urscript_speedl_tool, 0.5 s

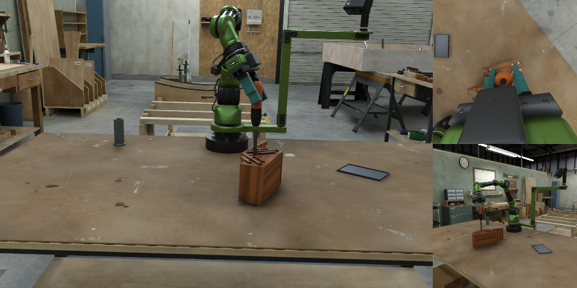R 119 187 1179, 47 84 -27, -48 -2 -88, 34. Camera 473, 1 26 97, 100 -3 0

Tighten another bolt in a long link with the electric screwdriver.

speedl(in_tool([0.019, 0.000, -0.023, 0.00, 0.00, 0.00]), a=5)
rq_move(255)
